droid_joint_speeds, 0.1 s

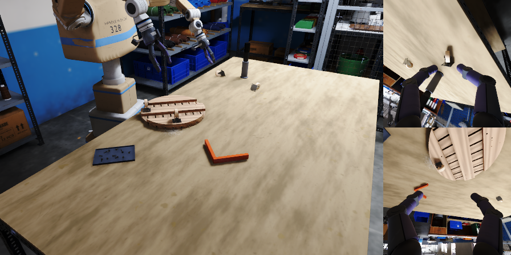R joints 130 40 -115 123 -71 0 80, 433 -270 262, 42 0 -91, 0 100 0, 99, tips 0 -58 146, 0 58 147. L joints 99 60 -122 102 -34 -15 72, 494 370 91, 51 -14 -85, -47 78 -41, 39, tips 0 28 146, 0 -27 146. Torso joints 482. Base. Camera 859 -1272 606, -25 82 -51, 96 29 0

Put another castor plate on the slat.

[0.00, 0.00, 0.01, 0.00, 0.00, 0.00, 0.00, 0.21, 0.000, 0.000, 0.000, 0.000, 0.000, 0.000, -0.06, -0.06, 0.01, -0.08, 0.05, 0.01, -0.01, 0.69, 0.000, 0.000, 0.000, 0.000, 0.000, 0.000, 0.000, 0.000, 0.000, 0.00]
